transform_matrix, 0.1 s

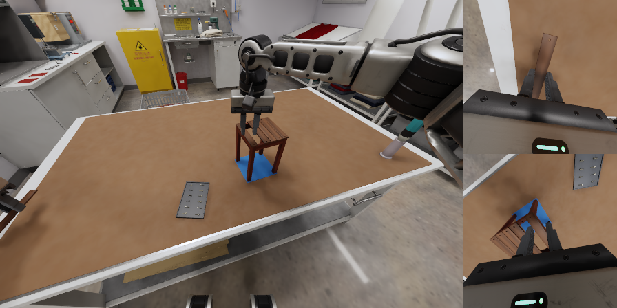R 522 -56 243, 0 -1 -100, -3 100 -1, 25. L 349 673 77, 0 0 -100, 13 -99 0, 22. Base. Head 0 44. Camera 122 0 528, 72 0 -70, 0 -100 0
right matrix: -1.000 -0.030 0.003 0.522 -0.030 1.000 -0.005 -0.056 -0.003 -0.005 -1.000 0.243; gripper: 0.025
left matrix: 0.991 0.131 -0.001 0.349 0.131 -0.991 -0.004 0.673 -0.002 0.004 -1.000 0.077; gripper: 0.022
base: 0.000 0.000 0.000
head: -0.001 0.770

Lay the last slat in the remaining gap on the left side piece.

left matrix: 0.991 0.131 -0.002 0.349 0.131 -0.991 -0.006 0.672 -0.003 0.005 -1.000 0.100; gripper: 0.019
